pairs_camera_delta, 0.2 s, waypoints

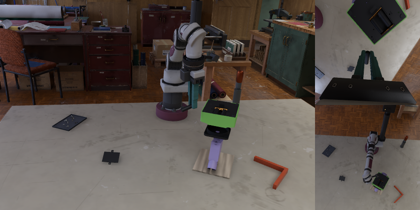R 122 -6 1010, 5 84 53, 38 48 -79, 13. Camera 674, 3 -91 -40

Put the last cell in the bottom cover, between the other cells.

position x=+34 y=-19 z=+5 rotation rx=-0.3 ry=-13.0 rz=-7.7 grip=-6
